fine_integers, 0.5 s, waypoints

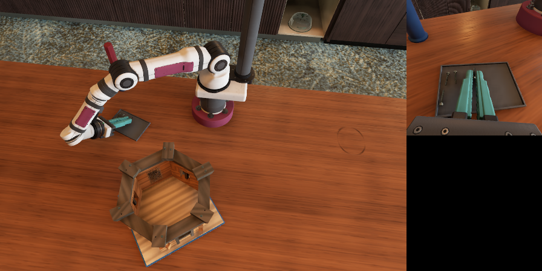R 102 -331 17, -70 43 -57, 52 85 0, 6. Camera 707 46 936, -53 -6 -85, -12 99 0
10170,-33107,1679,-5923,-21095,-3098,596

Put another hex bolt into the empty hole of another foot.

23454,-31388,15208,-9052,-25764,-1116,0
